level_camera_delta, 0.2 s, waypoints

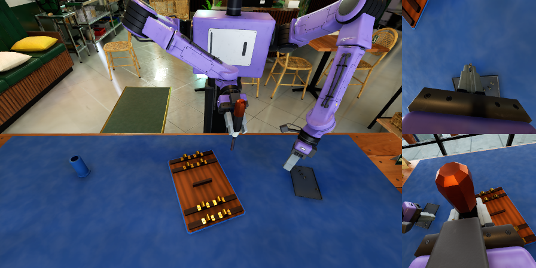R 131 405 465, 15 51 -85, -98 0 -18, 35. L 352 574 449, -29 94 -21, 51 33 79, 3. Base. Camera 634, 1 68 74, 100 -2 0

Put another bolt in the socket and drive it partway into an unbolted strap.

R500499500500500500491 L464495509507486538503
